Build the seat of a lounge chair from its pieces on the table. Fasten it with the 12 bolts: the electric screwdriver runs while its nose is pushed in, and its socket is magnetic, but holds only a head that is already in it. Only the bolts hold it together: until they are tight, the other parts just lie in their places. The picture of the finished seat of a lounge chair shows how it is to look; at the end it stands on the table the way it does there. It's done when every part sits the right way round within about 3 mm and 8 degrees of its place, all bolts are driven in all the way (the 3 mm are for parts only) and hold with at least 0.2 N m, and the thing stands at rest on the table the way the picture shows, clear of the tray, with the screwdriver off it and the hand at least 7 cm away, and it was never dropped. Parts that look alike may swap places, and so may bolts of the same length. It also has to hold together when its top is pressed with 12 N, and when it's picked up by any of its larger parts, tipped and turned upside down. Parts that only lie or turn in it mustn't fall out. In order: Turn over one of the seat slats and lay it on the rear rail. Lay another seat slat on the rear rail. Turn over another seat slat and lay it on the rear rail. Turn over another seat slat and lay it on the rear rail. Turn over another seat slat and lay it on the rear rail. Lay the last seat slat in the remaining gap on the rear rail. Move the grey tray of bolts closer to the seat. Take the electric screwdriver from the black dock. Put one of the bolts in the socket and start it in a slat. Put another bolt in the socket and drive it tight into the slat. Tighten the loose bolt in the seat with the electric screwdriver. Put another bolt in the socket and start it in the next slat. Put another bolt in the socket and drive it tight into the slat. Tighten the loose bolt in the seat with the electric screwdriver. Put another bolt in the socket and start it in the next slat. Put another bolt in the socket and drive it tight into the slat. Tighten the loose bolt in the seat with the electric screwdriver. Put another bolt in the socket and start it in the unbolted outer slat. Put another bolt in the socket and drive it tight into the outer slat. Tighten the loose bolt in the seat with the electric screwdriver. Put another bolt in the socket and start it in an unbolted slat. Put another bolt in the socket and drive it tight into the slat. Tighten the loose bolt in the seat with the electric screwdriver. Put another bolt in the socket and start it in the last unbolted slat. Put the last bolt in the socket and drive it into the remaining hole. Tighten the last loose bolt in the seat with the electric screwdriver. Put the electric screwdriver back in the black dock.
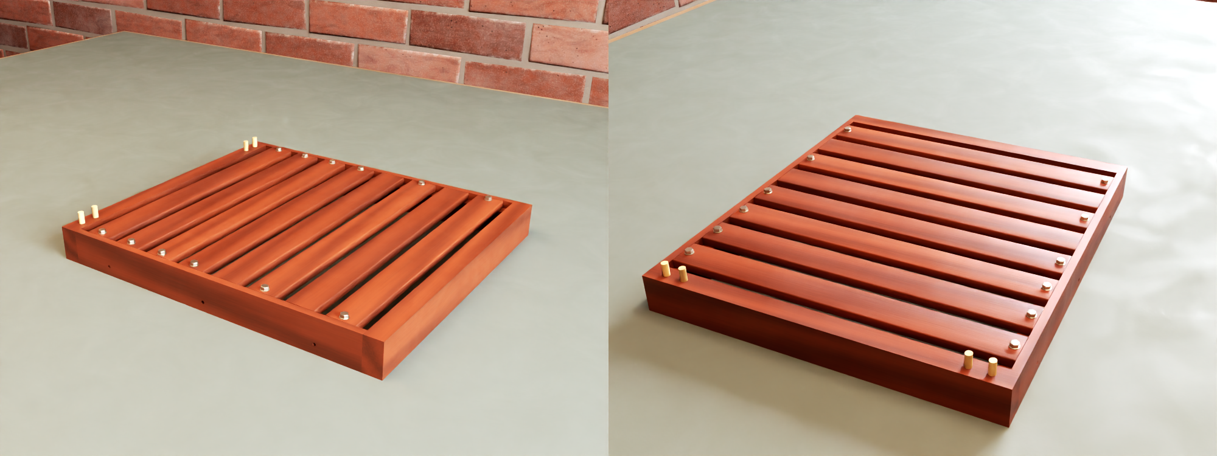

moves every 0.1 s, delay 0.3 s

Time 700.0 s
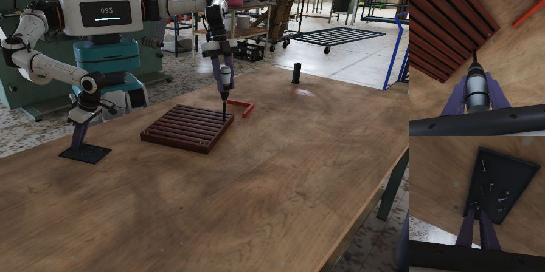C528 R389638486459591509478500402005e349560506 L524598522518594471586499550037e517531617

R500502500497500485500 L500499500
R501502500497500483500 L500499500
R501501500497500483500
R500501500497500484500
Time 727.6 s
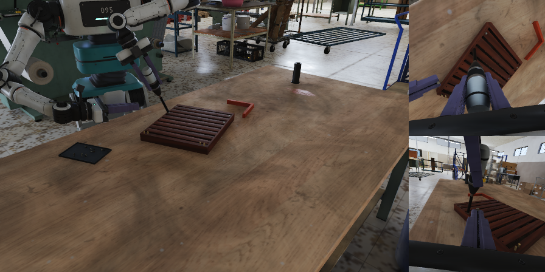C528 R440616526586510549550500413001e317593528 L456600536547588497580459544037e487523577

L482465486489500512500
L482465485488500513500
L483469486489500512500
L486476488491500510500
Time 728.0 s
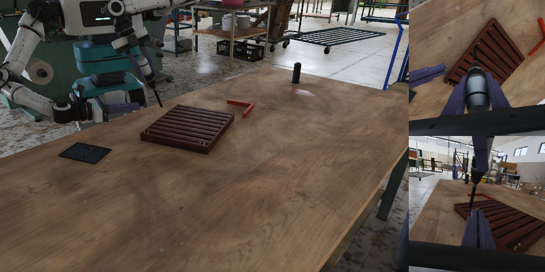C528 R440616526586510549550500413001e317593528 L451589532539592490583470547037e488519580

L489484491493500508500
L493492494495500506500
L497498497
L499501499
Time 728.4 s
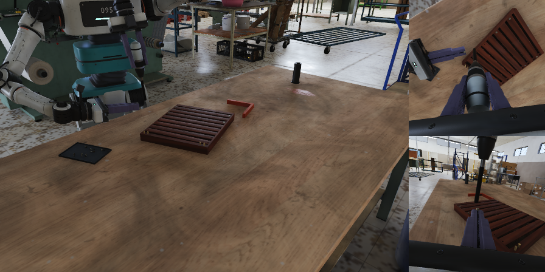C528 R440616526586510549550500413001e317593528 L445577527524594476586491550037e492515584

hold
hold
hold
hold
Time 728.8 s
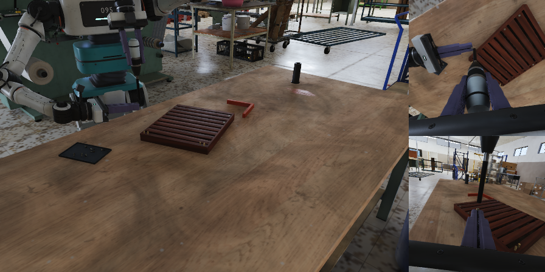C528 R440616526586510549550500413001e317593528 L442575524517594470586500550037e494516586

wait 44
L499499500
L497501499
L495503498
L495504498
L496504499
L498504500
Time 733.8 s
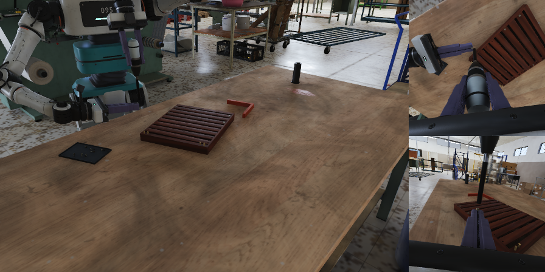C528 R440616526586510549550500413001e317593528 L442575524517594471586500550037e493516585

L499504500
R500499500 L500505500
L500506500
L500507501
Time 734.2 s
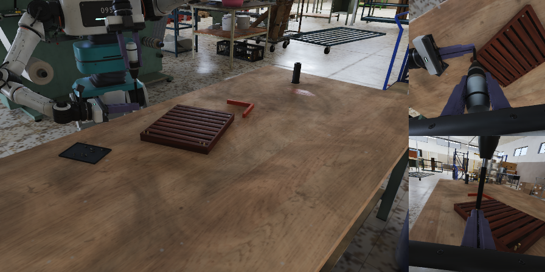C528 R440616526586510549550500413001e317593528 L440577524517594471586500551037e492517584

L500506501
hold
L500503500
L500500500
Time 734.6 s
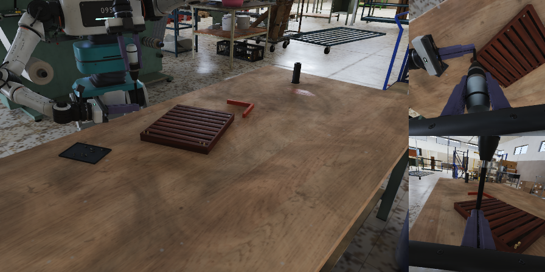C528 R439617525586511549549501413001e317593528 L440579523517594471586500550037e492518584

L500499501
L500498501
hold
L499500500
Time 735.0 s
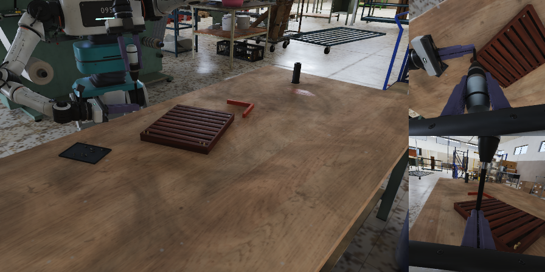C528 R439617525586511549549500413001e317593528 L440579523518594471586500551037e492517583

hold
hold
hold
hold
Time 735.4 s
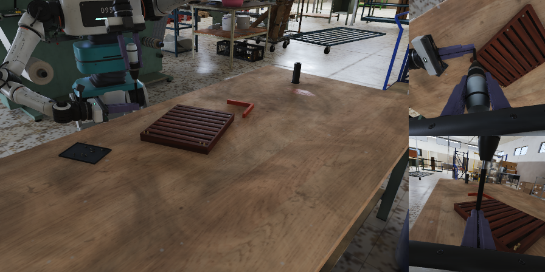C528 R440616526586511549550500413001e317593528 L440578524518594471586500551037e492517584

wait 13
R500499500500500499520
hold
hold
hold
R500500501
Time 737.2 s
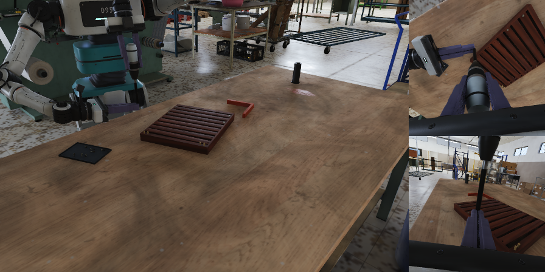C528 R439616525586510549550500413001e317593528 L440578524518594470586500550037e492517584

hold
R499501500
R497501499 L500496500
R493501496499500501500 L500494500
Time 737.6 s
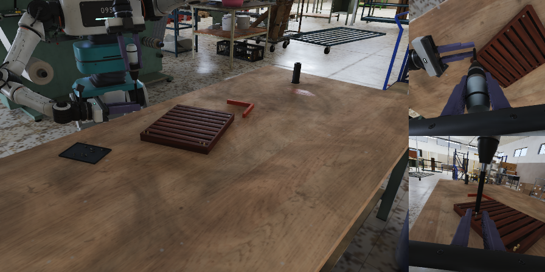C528 R440616525586510549550500413021e317593528 L440579524517594471586500550037e492517584

R489501492496499502500 L502493501
R486501487492499503493 L505494502
R483503483488498504500 L511497503e508497509
R481505479483497506500 L517500504
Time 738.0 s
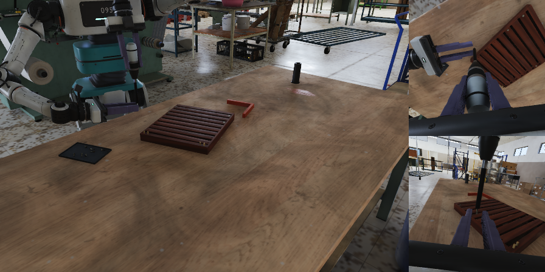C528 R438616524586511549550499413021e316592528 L440577524517594471586500550037e492517584

R481506476478495508500 L523506506
R481506475475493509500 L528512508
R481507474475492510500 L529517508
R480508474475491510500 L527519507
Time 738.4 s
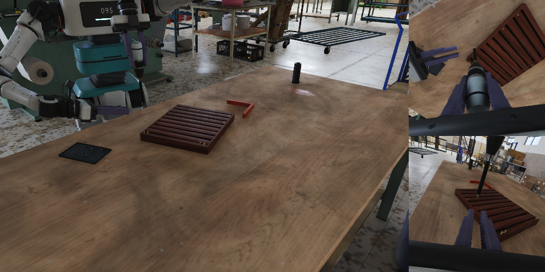C528 R430618516583528548553485417014e312587524 L446577525517594470586500550037e495516587

R479508473475489511500 L521519506
R479508473476488512500 L515517505
R480507473477487512500 L508514503
R479506473478486512500 L504510501
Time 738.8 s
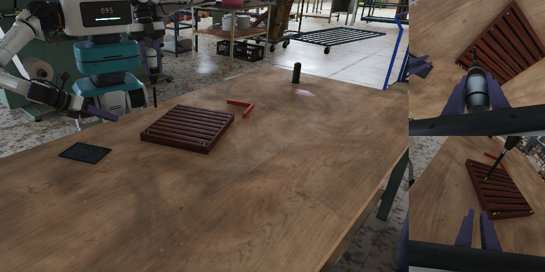C528 R422621504571556542567464435014e310577518 L458585528517594470586500550037e504522595

R479505473479485513500 L501507501
R479505473480484513500 L500503500
R478505472482483514500 L500500500
R477505471483483515500
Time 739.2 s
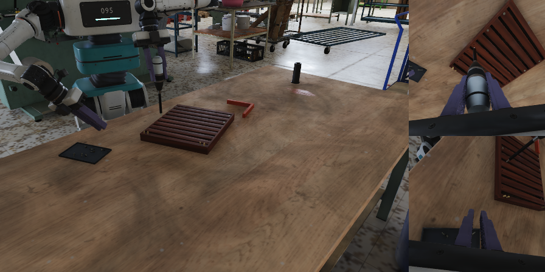C528 R412623492551580531584460464014e313569513 L462591529517594471586500550037e507525598

R478504472484482516500
R479505473485482516500
R482506476487484514500
R484508480490486512500
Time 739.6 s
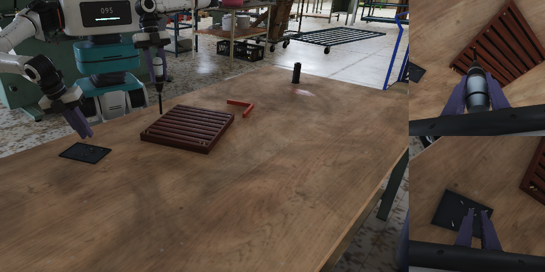C528 R404625481530594519595471493014e320563508 L462592529517594471586500550037e507526598

R488510485493490510500
R492510490495493507500
R496508495
R499506499499499501500
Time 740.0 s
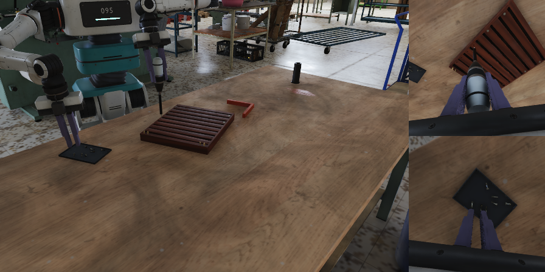C528 R396628471506600504597493521014e326560506 L462592529517594471586500550037e507526598

hold
hold
hold
hold
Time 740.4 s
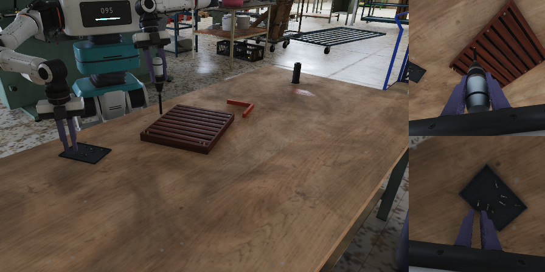C528 R394632468500600500596500528014e329560506 L462592529517594471586500550037e507526598

R500500500
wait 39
R499501501497500499500 L499500501
R499502502494500498500 L498502503
R499503503489500497500 L498504504
R498503504484500496500 L499505503
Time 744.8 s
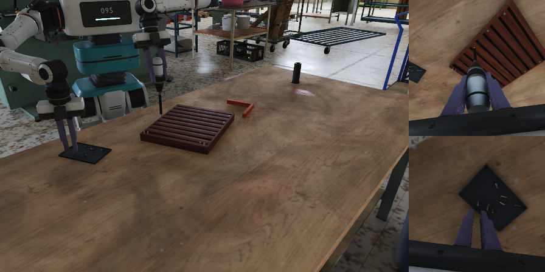C528 R394632468500600499596501528014e329560506 L462592529517594471586500550037e507526598

R498504506483500495500 L499505502
R499504506483500495500 L499504501
R499504505485500495500 L500504500
R499505505488500496500 L500503500
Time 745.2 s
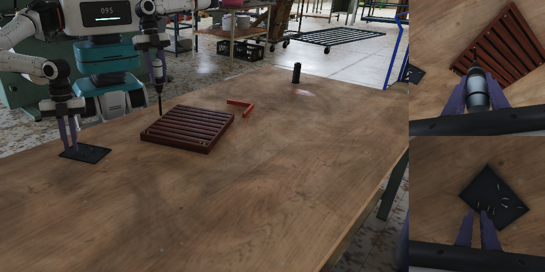C528 R393633470505598480596501528014e321561508 L461594530517594470586500550037e507527598

R499507503493500498500 L500503500
R499508501497500499500 L500503500
R500506500
R500504501
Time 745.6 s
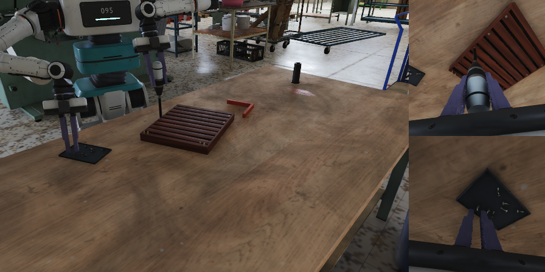C528 R393635472511592462596500527014e312563511 L461596530517594471586500550037e507528598

R500503501 L500500501
hold
hold
R500500500500500500485
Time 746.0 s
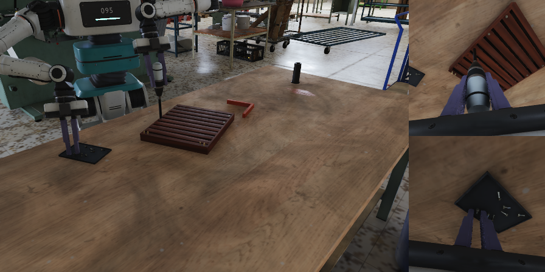C528 R393638472511591459596500527014e312564511 L461597530517594471586500550037e508528597

hold
hold
hold
L500500500
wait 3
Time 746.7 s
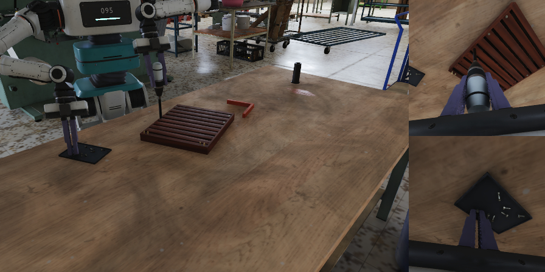C528 R393638472511591459596500527006e312564512 L461597530517594470586500550037e508528598

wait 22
R499499501 L500501500
R499499503 L500503500
R499499505 L500505500
R498500507 L500506500
R498500507 L500506500
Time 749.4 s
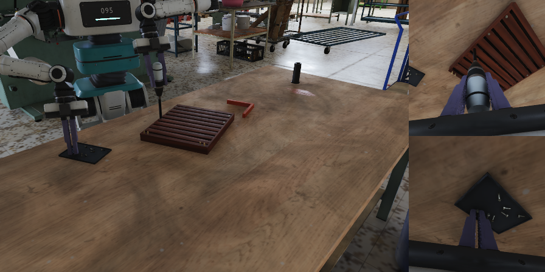C528 R393638472511591459596500527006e311564512 L461597530517594470586500550037e508528598

R499501506
R499501505
R499501503500501500500
hold
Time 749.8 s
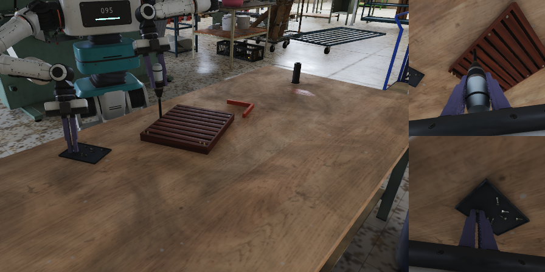C528 R392637475512591459596500527006e310564512 L461598530518594470586500550037e507529597

R501501500500500500514
R500501500500500500504
R500500500
hold
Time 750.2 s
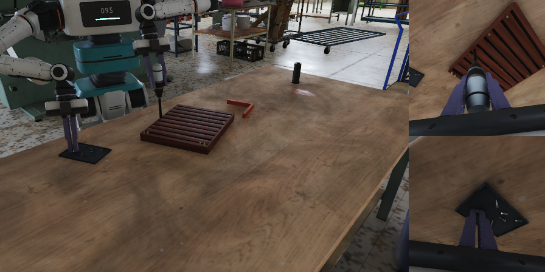C528 R391638476511591459596500526006e310565512 L461598530518594470586500550037e507529597

hold
hold
R500501500501500501500
R500501499505500502500
